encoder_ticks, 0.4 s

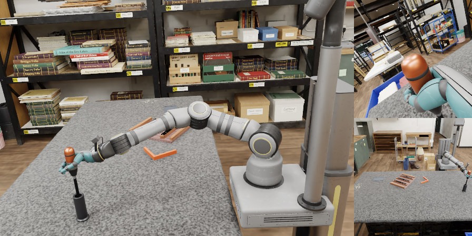R joints 26 69 64 63 53 -19 -26, 777 108 226, 61 72 -34, 74 -67 -7, 0, tips 13 35 102, 18 40 103, 5 36 102. Torso joints 493. Base. Camera 335 993 743, 4 -93 -36, -100 -2 -6
2347,2838,2780,2769,2646,1829,1749,0,13,35,102,18,40,103,5,36,102,493,0,0,2048

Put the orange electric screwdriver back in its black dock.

2353,2850,2786,2775,2616,1826,1769,0,13,53,93,16,25,95,4,33,100,493,0,0,2048
